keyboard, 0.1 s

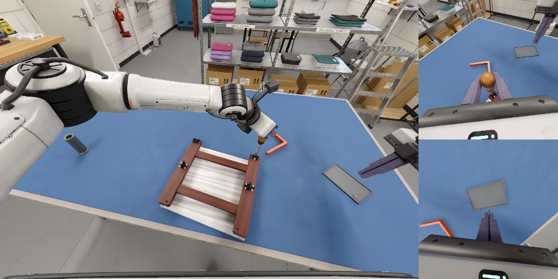R 543 470 256, -23 97 3, 10 6 -99, 2. L 208 372 376, 61 70 37, 52 0 -85, 35. Base. Camera 582, 0 75 66, 100 0 0

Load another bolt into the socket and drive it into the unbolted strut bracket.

R> a10 r1 w1 i2 q6 j2 x2 L> x35
